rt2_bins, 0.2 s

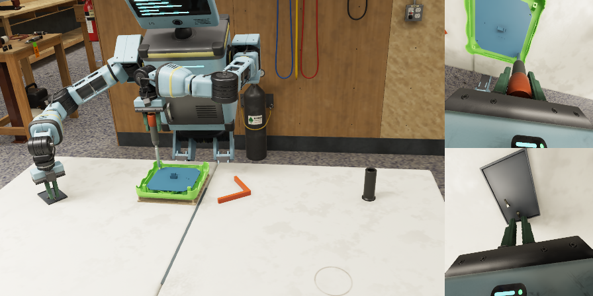R 506 -470 31, 0 1 -100, -71 70 0, 12. L 318 -100 230, 0 0 -100, 0 -100 0, 35. Base. Camera 1838 442 868, -89 -16 -42, -15 99 -7

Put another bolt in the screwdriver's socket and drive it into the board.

0 128 128 128 128 128 128 228 128 128 125 128 128 128 254 128 128 128
